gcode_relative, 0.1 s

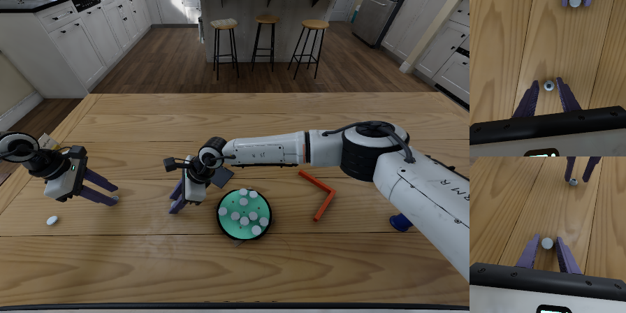R 399 192 17, -11 56 -82, 98 18 0, 39. L 421 394 29, 8 -24 -97, -94 -34 0, 42. Base. Head 0 50. Camera 147 0 548, 64 0 -77, 0 -100 0

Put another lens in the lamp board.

T1 G91 G1 X0.0 Y0.0 Z0.0 A0.0 B0.0 C0.0 S35.7
